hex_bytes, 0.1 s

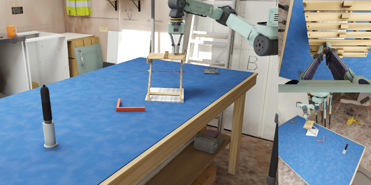R 191 305 1608, 1 100 1, -99 0 14, 5. Base. Camera 529, 0 32 95, 100 1 0

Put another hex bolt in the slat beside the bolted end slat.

7FE7FF7D5800800800FFF800800800
